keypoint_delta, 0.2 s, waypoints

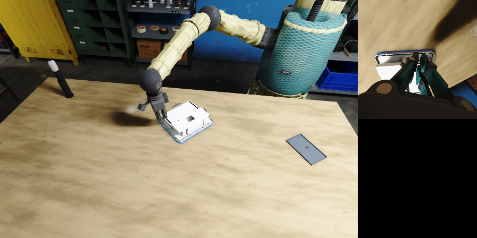R -87 659 638, 10 98 17, -32 -13 94, 6. Base. Camera 750, 0 73 68, 100 1 0

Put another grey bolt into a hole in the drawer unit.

R483503507510499502508502488 B500500500
